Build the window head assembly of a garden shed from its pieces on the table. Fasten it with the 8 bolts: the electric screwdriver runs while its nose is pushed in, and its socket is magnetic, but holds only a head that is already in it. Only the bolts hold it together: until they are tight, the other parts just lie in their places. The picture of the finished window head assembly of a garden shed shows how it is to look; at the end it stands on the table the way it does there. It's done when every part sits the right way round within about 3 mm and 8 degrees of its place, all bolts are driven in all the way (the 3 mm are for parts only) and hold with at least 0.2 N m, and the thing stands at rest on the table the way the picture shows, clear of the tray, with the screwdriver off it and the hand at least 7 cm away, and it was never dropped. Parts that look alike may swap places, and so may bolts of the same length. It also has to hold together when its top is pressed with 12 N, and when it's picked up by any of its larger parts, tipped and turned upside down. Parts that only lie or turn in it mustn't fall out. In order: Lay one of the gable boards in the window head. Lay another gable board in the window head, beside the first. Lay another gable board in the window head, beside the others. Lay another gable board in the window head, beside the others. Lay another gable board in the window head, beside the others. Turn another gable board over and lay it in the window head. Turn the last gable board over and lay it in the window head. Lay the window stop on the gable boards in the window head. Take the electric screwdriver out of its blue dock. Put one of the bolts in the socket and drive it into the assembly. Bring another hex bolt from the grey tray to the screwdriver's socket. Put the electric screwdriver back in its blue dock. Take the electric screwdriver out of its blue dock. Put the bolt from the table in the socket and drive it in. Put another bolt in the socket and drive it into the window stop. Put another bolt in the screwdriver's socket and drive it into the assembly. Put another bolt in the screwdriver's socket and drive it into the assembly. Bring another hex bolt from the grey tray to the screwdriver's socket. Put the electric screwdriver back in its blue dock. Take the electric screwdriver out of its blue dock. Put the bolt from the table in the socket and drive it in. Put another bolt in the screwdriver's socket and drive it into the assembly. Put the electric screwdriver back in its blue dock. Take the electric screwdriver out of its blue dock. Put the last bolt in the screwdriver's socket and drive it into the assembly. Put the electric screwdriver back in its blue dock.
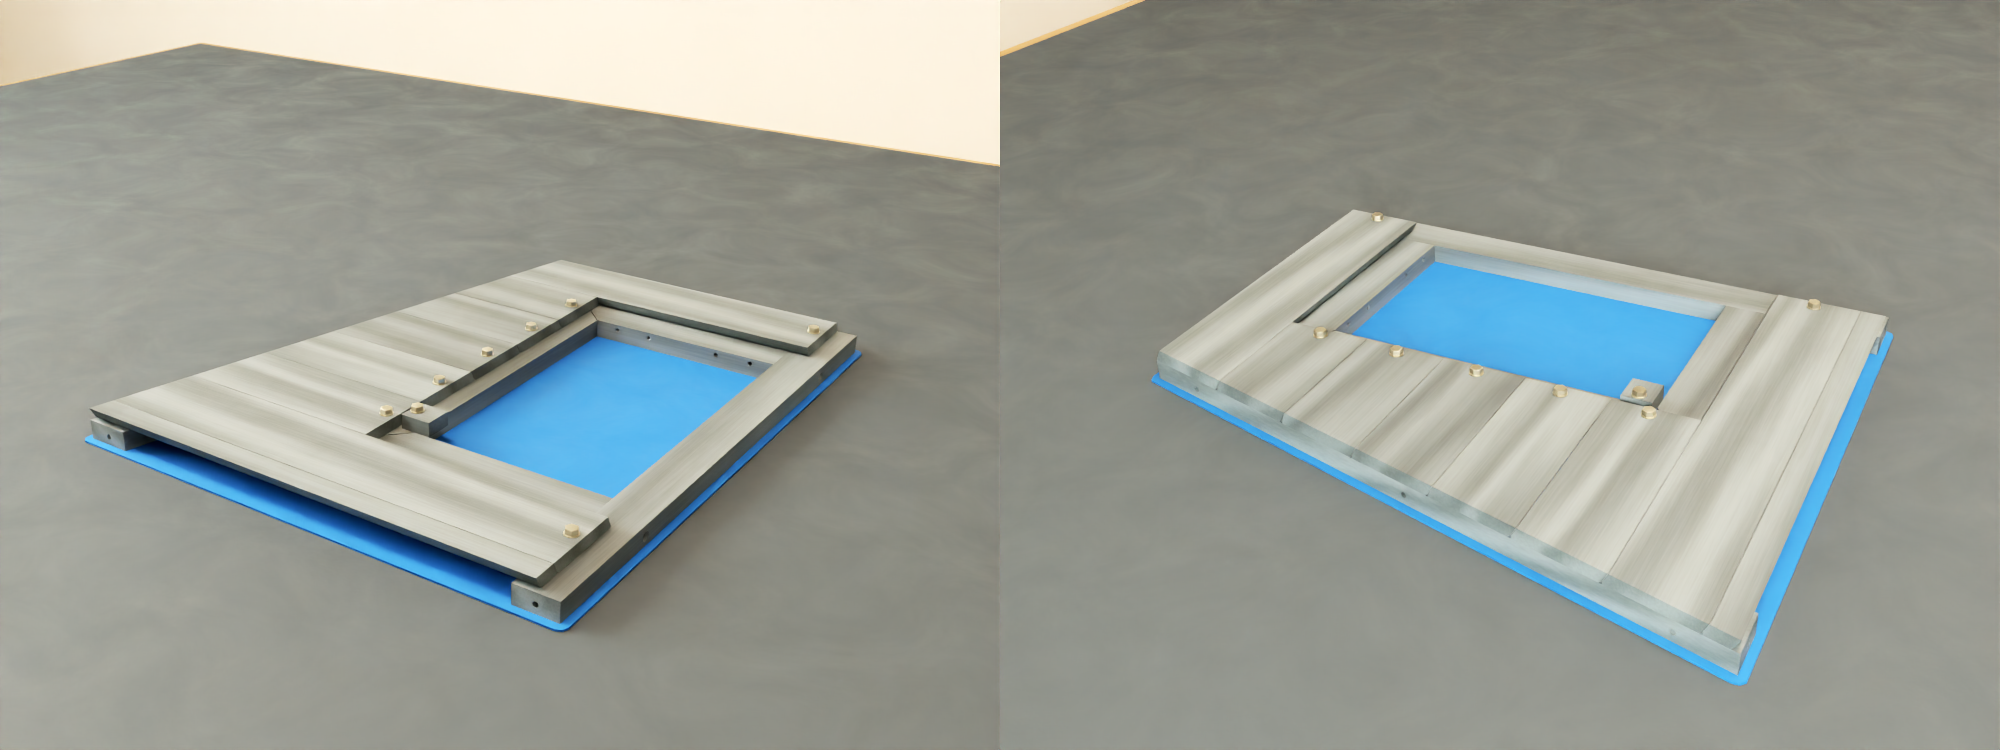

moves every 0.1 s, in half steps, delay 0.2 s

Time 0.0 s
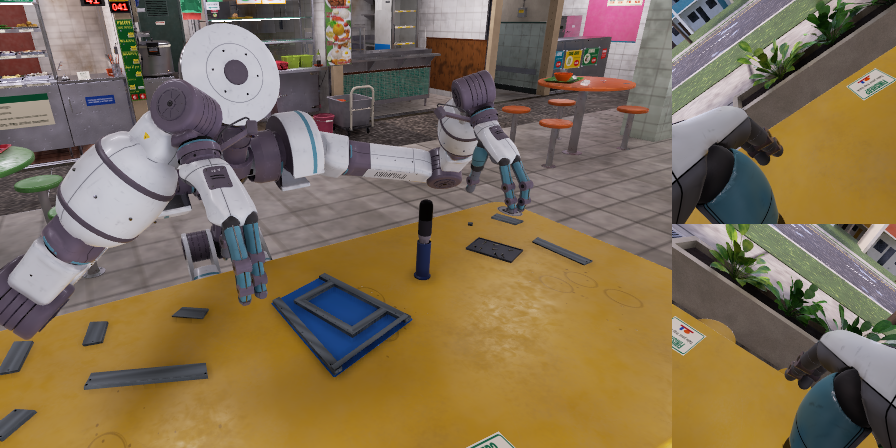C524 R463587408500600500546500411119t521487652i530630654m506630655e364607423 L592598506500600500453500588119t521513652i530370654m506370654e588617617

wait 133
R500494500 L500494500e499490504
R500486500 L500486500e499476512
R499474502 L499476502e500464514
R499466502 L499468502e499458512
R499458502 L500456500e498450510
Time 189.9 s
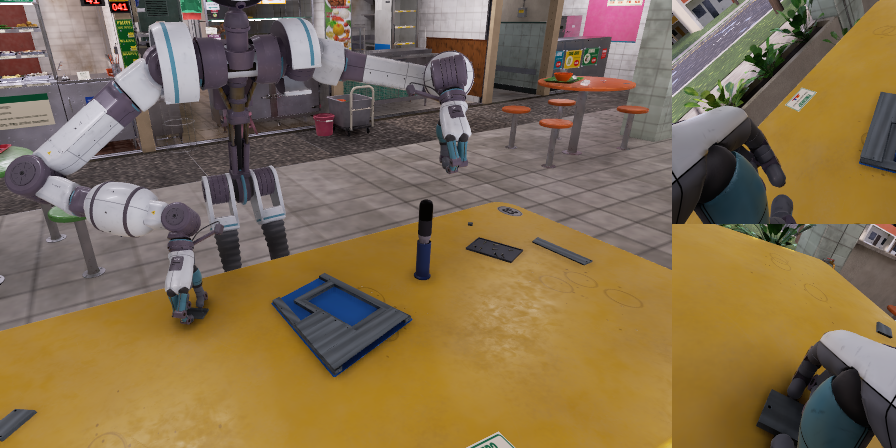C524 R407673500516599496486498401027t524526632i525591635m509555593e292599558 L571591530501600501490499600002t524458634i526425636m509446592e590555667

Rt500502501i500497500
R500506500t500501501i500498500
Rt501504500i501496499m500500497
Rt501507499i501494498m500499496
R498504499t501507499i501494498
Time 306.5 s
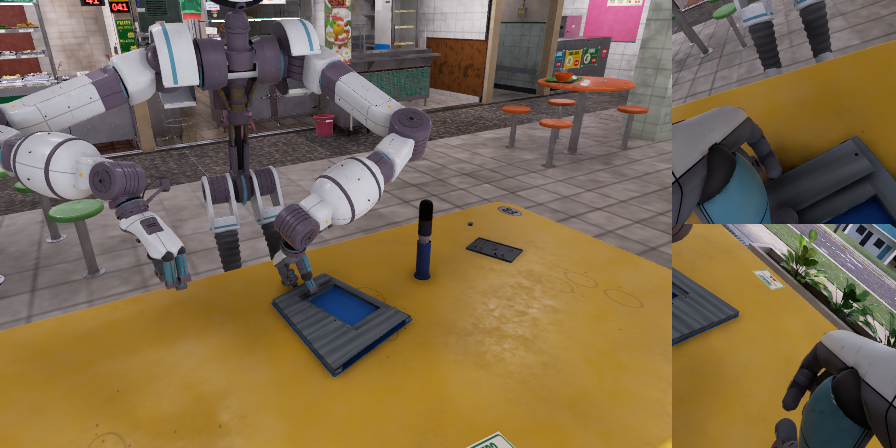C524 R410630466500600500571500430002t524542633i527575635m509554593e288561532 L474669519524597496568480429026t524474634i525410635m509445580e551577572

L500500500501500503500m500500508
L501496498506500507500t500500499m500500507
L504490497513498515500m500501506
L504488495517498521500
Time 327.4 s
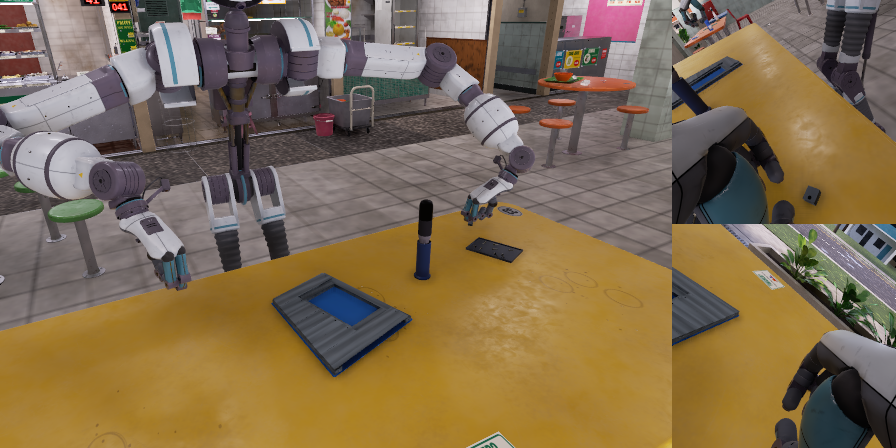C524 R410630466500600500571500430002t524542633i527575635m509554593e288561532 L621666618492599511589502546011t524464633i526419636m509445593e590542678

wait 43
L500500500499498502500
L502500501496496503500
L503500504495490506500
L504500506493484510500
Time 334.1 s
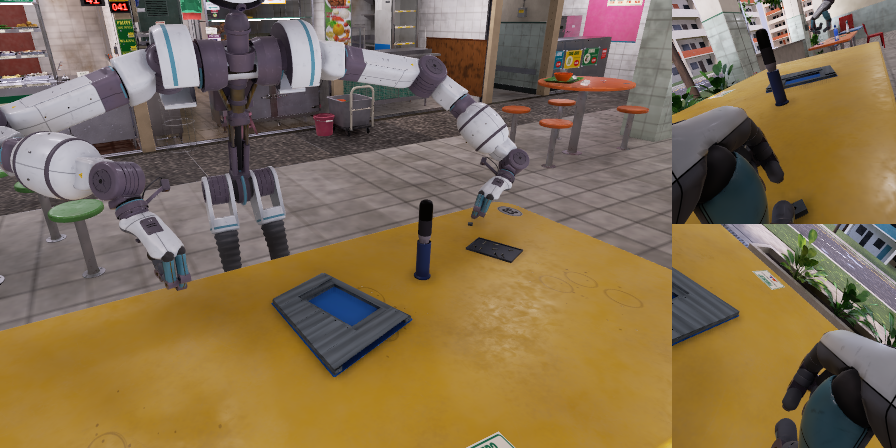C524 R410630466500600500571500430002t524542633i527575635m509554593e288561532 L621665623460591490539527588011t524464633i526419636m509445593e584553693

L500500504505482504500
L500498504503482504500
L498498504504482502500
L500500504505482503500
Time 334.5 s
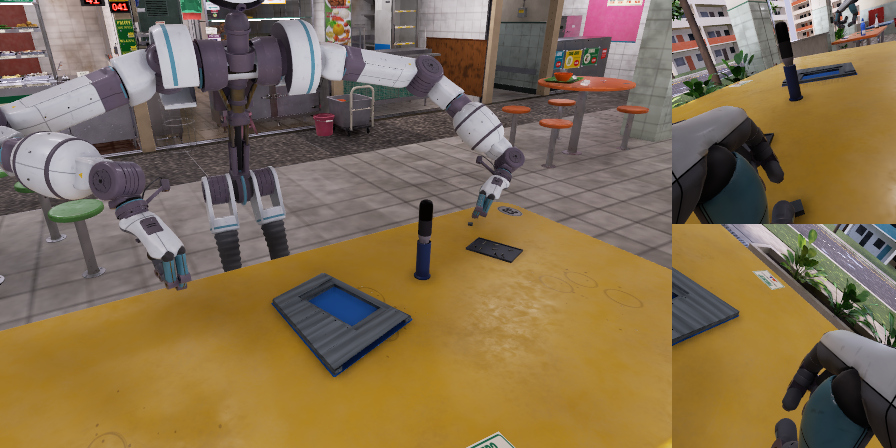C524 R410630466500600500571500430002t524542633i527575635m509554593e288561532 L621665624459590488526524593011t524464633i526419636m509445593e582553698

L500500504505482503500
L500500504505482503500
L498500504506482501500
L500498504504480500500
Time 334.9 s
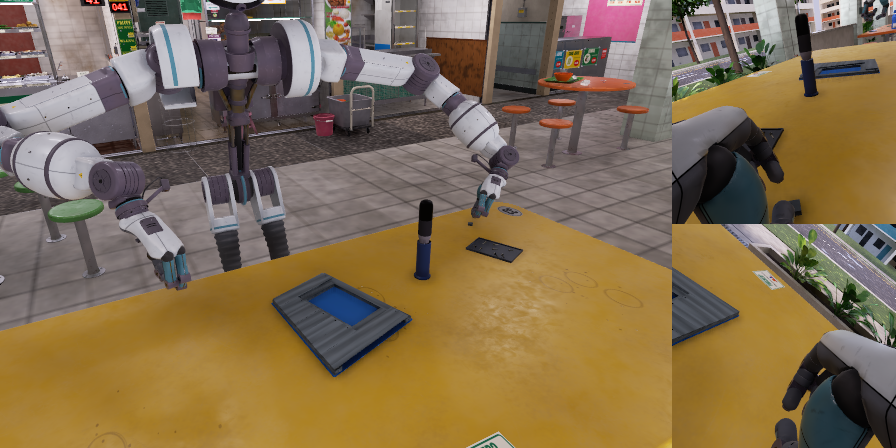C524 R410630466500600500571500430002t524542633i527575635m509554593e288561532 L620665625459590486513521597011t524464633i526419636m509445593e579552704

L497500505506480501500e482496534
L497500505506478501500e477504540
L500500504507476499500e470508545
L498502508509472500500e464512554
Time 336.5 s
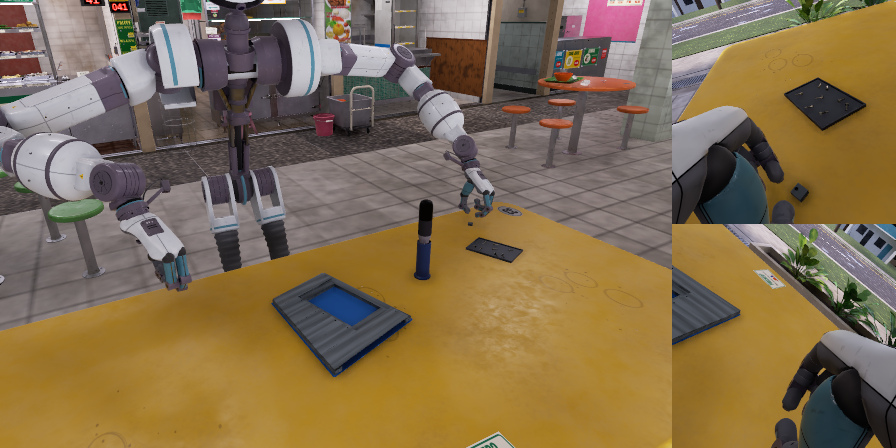C524 R410629465500600500571500430002t524542633i527575635m509554593e288561532 L621665629479596482434500575011t524464633i526419636m509445593e563542730

L503494499502484496500e491502509
L498510510505484498500
L498502504504484497500
L501492498503486495500
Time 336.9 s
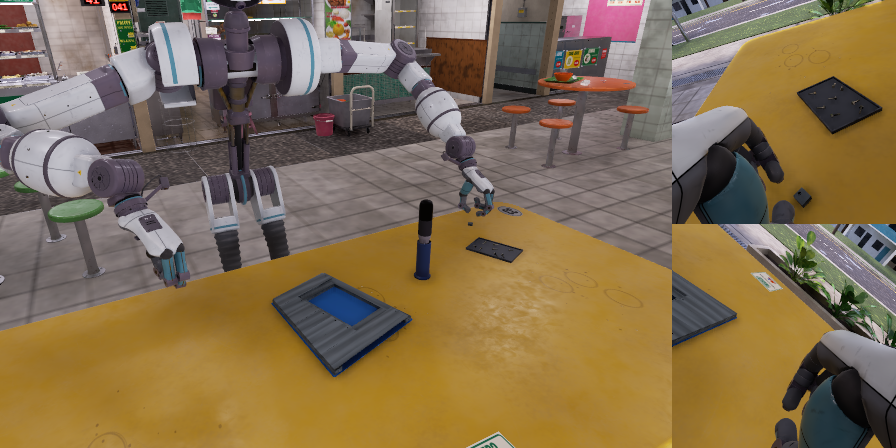C524 R410632466500600501571501430002t525542633i527575635m509554593e288562532 L620667631483597484425498567011t524464633i526419636m509445593e562542731

L498506508506482496500
L499504506507472494500e443588533
Re503494504 L500502504509468491500e431604529
L500500504507470490500e431606520
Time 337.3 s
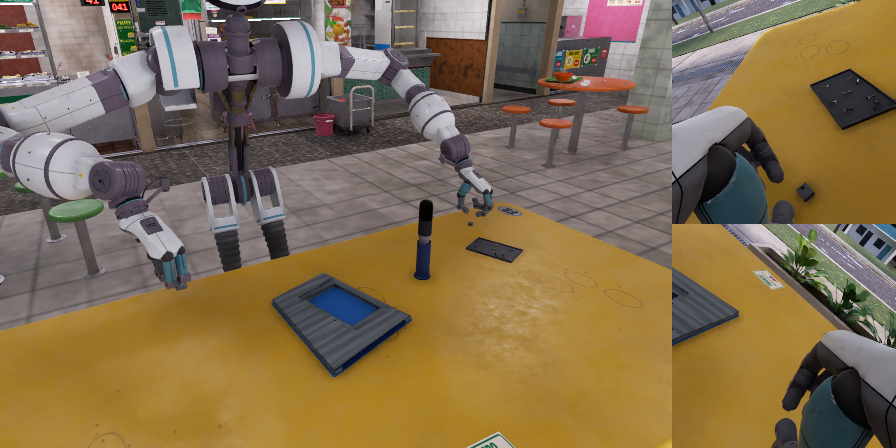C524 R410630466500600500571500430002t525542633i527575635m509554593e287562531 L621666631489598485416499554011t524464633i526419636m509445593e552556738

L500494496503476493500
L495512506506482496500
L500498500502490496500
L499500502501496498500
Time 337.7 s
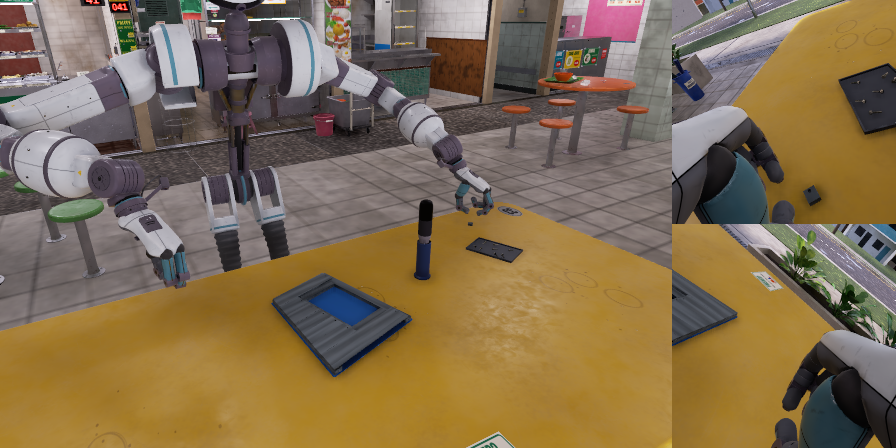C524 R410631466500600501571500430002t525542633i527575635m509554593e288561532 L621666632496599488408501538011t524464633i526419636m509445593e541573740

hold
hold
hold
hold
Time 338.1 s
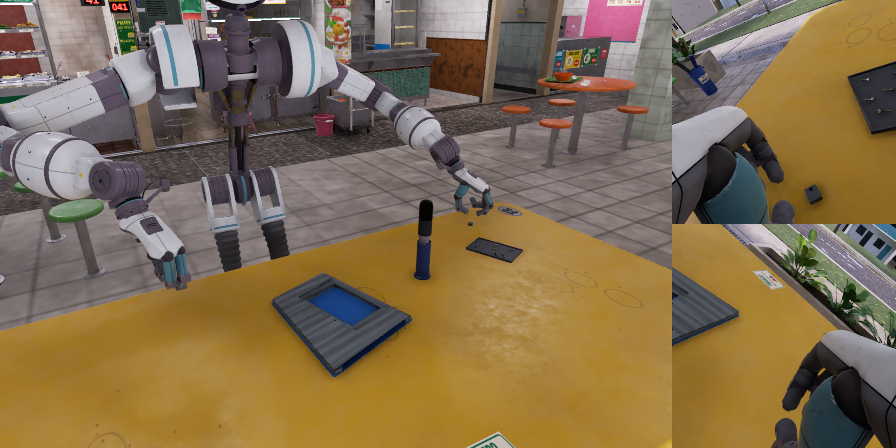C524 R410630466500600500571500430002t525542633i527575635m509554593e288561532 L621666632498599488407502536011t524464633i526419636m509445593e540575741

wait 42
L501500498501502503500
L503500495502506505500
L506500492504514511500
L509500491506520516500
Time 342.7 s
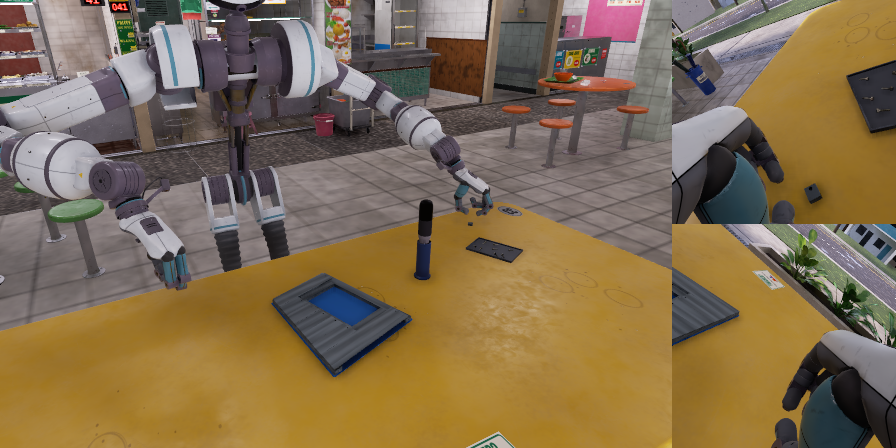C524 R410630466500600500571500430002t525542633i527575635m509554593e288561532 L621666631496599489407500537011t524464633i526419636m509445593e542572740

L509500486502526519500
L509500485500530518500e566430463
Re501500503 L511498485499532515500e548458465
L510498487498532514500e531486472
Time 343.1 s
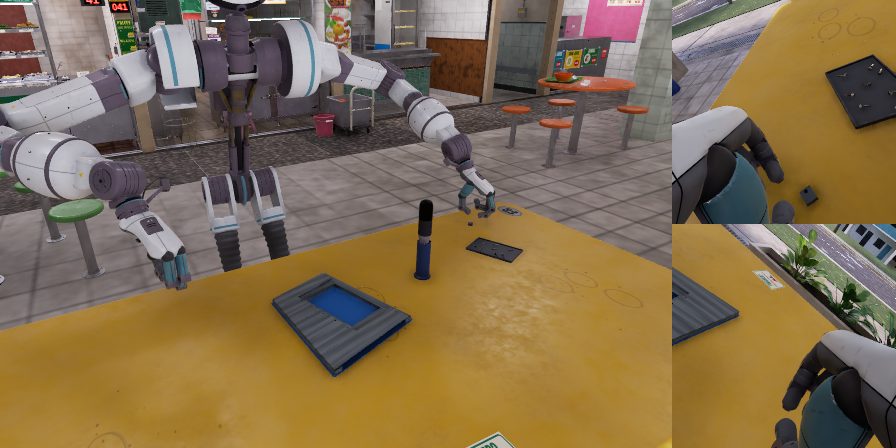C524 R410630466500600500571500430002t525542633i527575635m509554593e288561531 L622666629482598493417488554011t524464633i526419636m509445593e556557734

L512492488493534510500e517506479
L505508498494536508500
L508494488492536503500
L502506496495536502500
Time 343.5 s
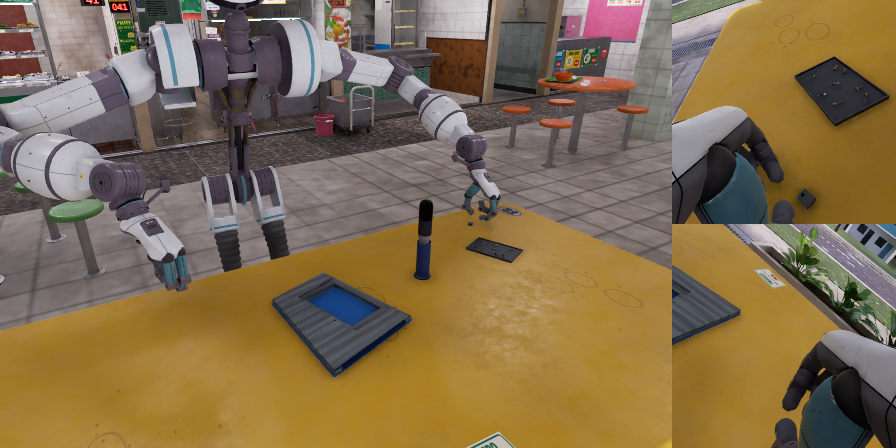C524 R411629465501600500571499430002t525542633i527575635m509554593e288560532 L624665626473596496434485574011t524464633i526419636m509445593e561557729

L504498491491534500500
L502498492492534498500
L501500494493536497500e504528482
L501500494493536497500
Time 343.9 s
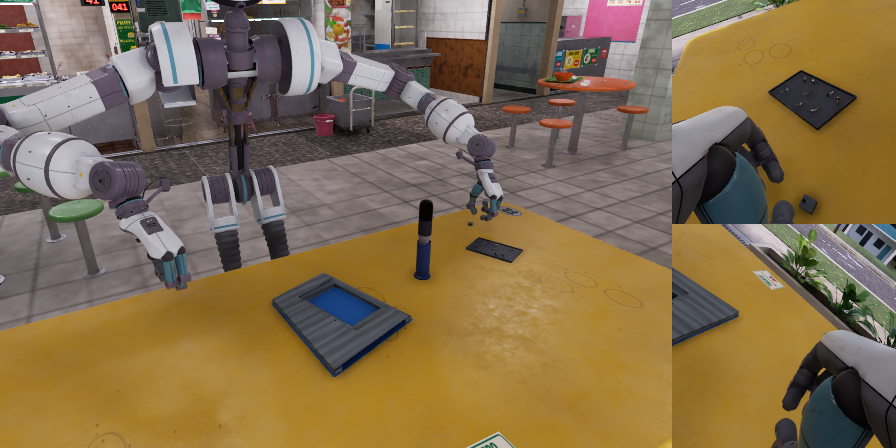C524 R410630466500600500571500430002t525542633i527575635m509554593e288560532 L624666625472596498456489589011t524464633i526419636m509445593e561564726

L503500493493536497500
L502502496494536495500
L500500496494534495500e511516481
L498500495494534495500
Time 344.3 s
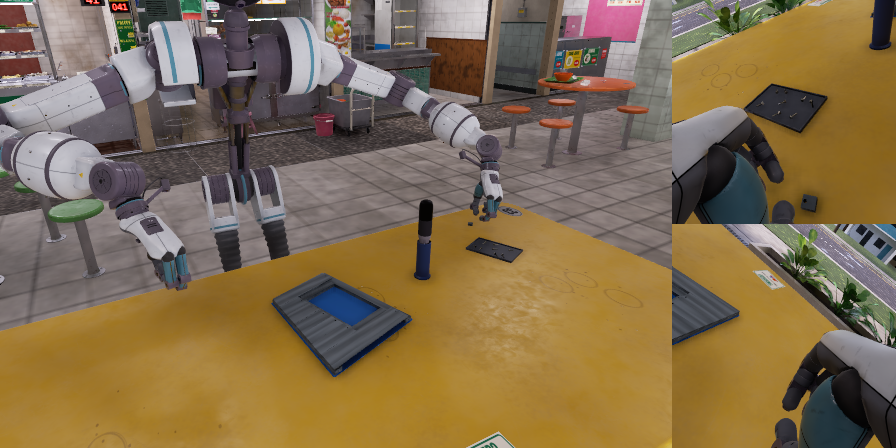C524 R410630466500600501571500430002t525542633i527575635m509554593e288560532 L625666624476597500482495598011t524464633i526419636m509445593e562569721

L500500496494534493500
L503496493494536493500
L502504496496536494500
L501502494496534494500
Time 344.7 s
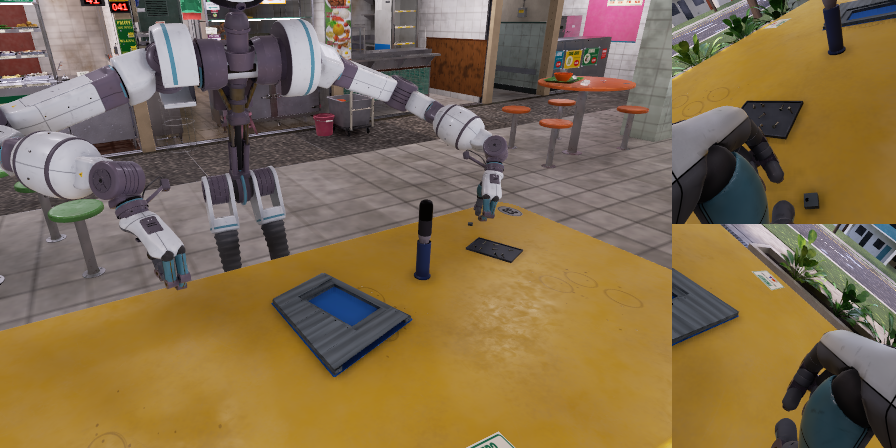C524 R410630466500600500571500430002t525542633i527575635m509554593e288561532 L625666623481598502509500600011t524464633i526419636m509445593e564572717

L500500496496530494500e517498479
L500498496498526495500
L501500498500520496500
L501500498499512497500
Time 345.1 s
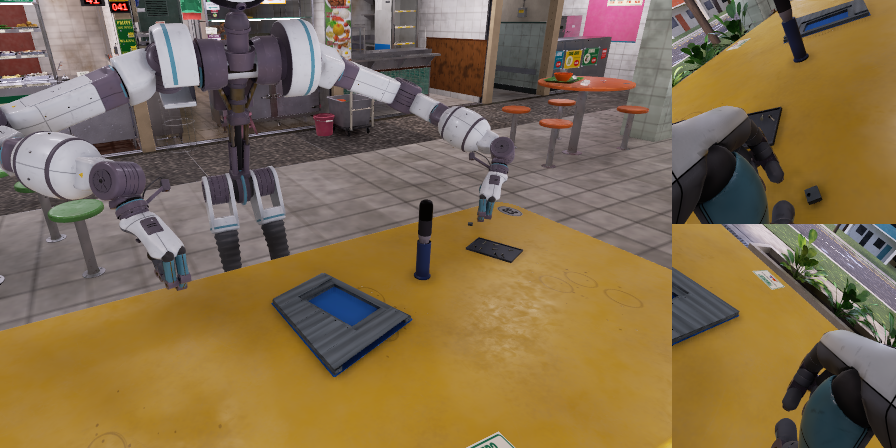C524 R410630466500600501571500430002t525542633i527575635m509554593e288561532 L625666622486599503532502595011t524464633i526419636m509445593e568573712

hold
L500500500500502500500
hold
hold
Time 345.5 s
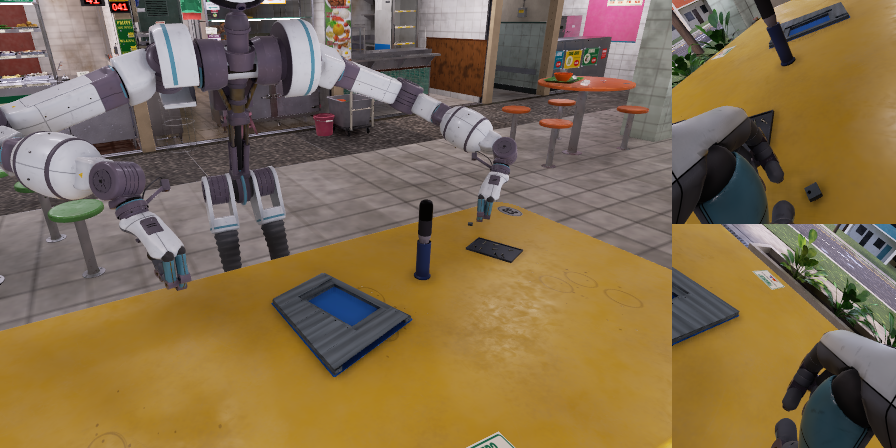C524 R410630466500600500571500430002t525542633i527575635m509554593e288561532 L625666622488599503537502593011t524464633i526419636m509445593e568573711

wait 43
L493502501500498500500
L486506502500496500500
L478514505500492500500
L472522507500490500500
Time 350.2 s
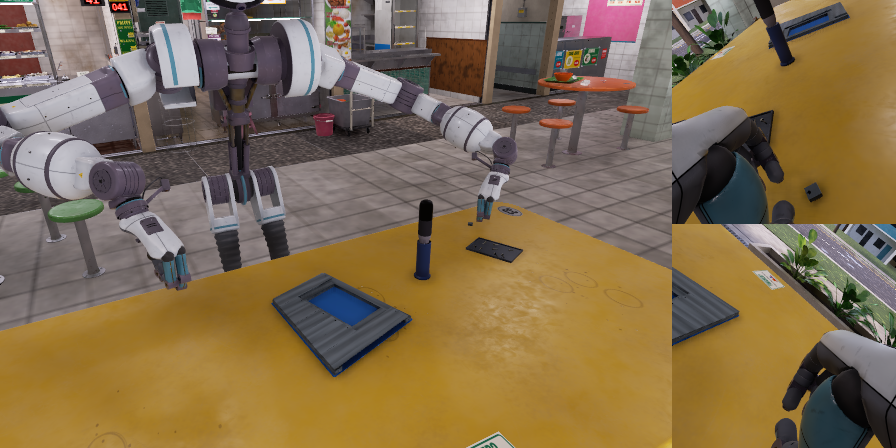C524 R410630466500600500571500430002t525542633i527575635m509554593e288561532 L624666622487599503536502593011t524464633i526419636m509445593e567573712

L477524507500492500500
L487520505
L493516501
L498512499
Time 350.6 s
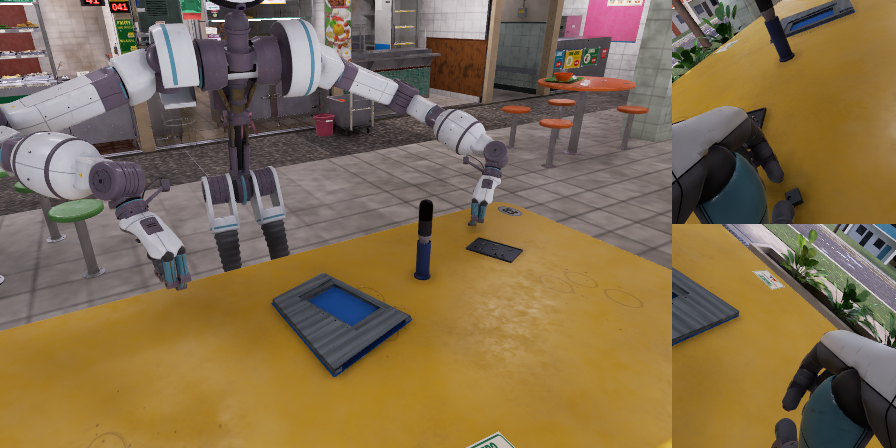C524 R410630466500600500571500430002t525542633i527575635m509554593e288561532 L620671623487599502531502595011t524464633i526419636m509445593e564575716

L501506498
L500502500
hold
hold
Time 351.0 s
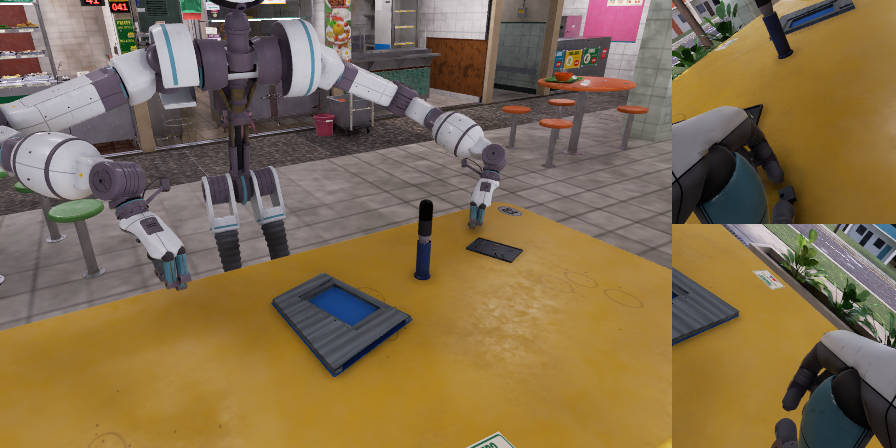C524 R410630466500600500571500430002t525542633i527575635m509554593e288561532 L619673623487599502531502595011t524464633i526419636m509445593e564577715

hold
Lt500497500i500503500
Lt500494500i501505500
Li501505500
Li501505500
Li500505500
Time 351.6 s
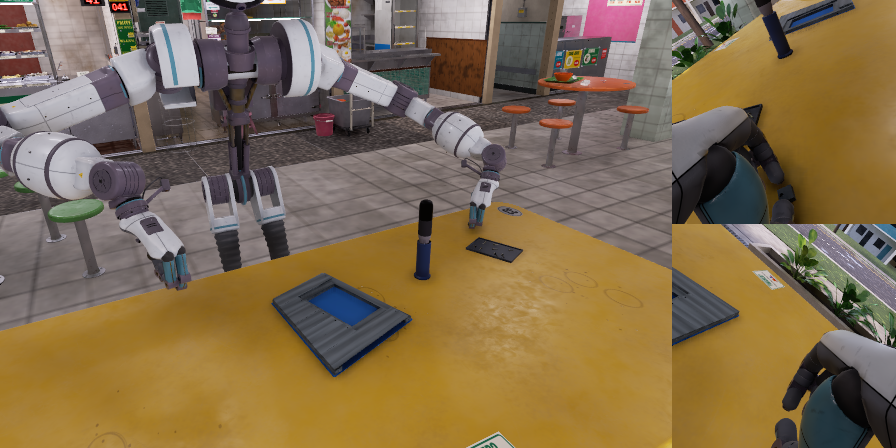C524 R410630466500600500571500430002t525542633i527575635m509554593e288561532 L619673623487599502531502595006t524460633i526423636m509445593e564577715

Lt500498500i500505500
Lt500501500i500500499
Lt500500499i500502499
Lt501498498i501503498m500500497
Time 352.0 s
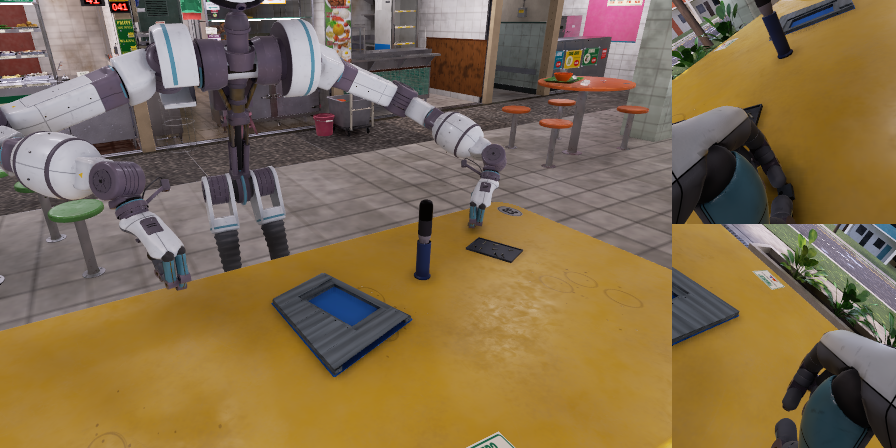C524 R410630466500600500571500430002t525542633i527575635m509554593e288561532 L619673623487599502531502595001t524458634i527427636m509445593e564577715

Lt501496498i501505498m500501496
Lt501496498
Lt500495498i501506498m500500496
Lm500500496
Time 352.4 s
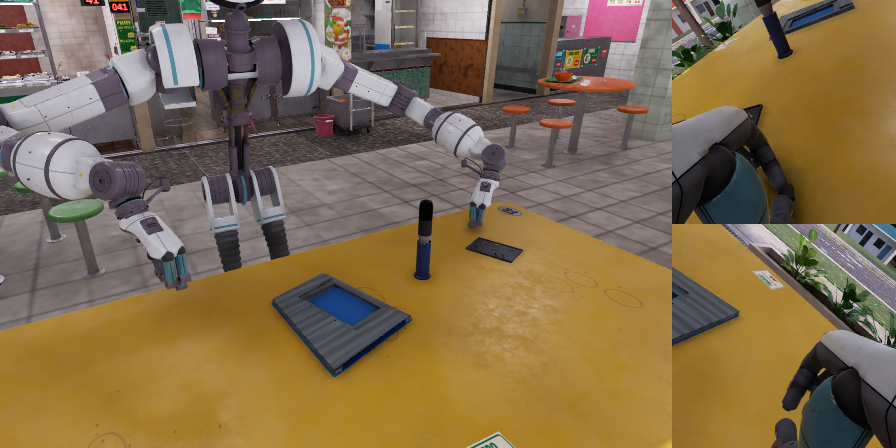C524 R410630466500600500571500430002t525542633i527575635m509554593e288561532 L619673623487599502531502595001t524458633i527428635m509446590e564577715

Lm500500496
Lm500500496
Lm500500496
L500500500499498497500m500500496
